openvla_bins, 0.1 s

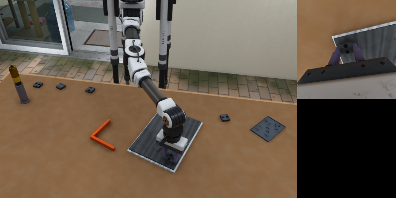R 88 236 1079, -1 76 65, -87 -32 37, 37. Base. Camera 1671, 1 -77 -64

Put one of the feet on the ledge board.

128 129 129 128 129 129 1 128 128 128
